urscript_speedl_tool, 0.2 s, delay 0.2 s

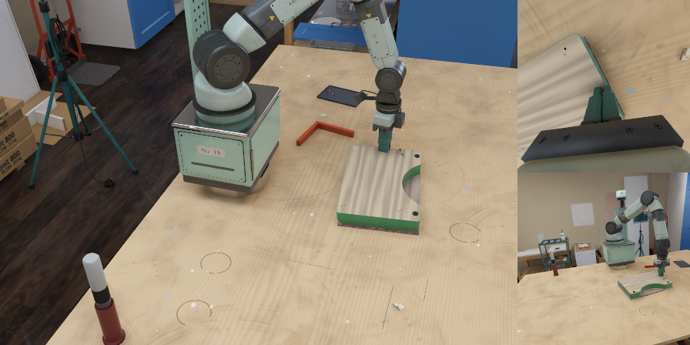R 316 934 1401, 0 100 0, 48 0 88, 6. Camera 1749, -3 58 81, 100 5 0

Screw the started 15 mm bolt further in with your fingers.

speedl(in_tool([-0.001, 0.002, 0.002, 0.00, 0.01, 2.08]), a=5)
rq_move(255)
